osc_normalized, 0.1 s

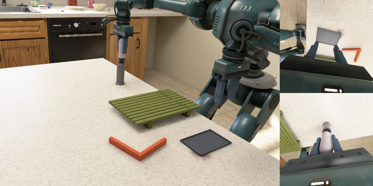R 478 -306 173, 0 0 -100, 3 -100 0, 34. L 460 304 172, 0 0 -100, 100 3 0, 50. Base. Camera 1098 768 485, -52 -76 -39, -84 54 7

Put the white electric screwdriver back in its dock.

[0.000, -0.002, -0.014, 0.000, 0.000, 0.000, 0.99, 0.000, 0.000, 0.000, 0.000, 0.000, 0.000, 0.08, 0.000, 0.000, 0.000]
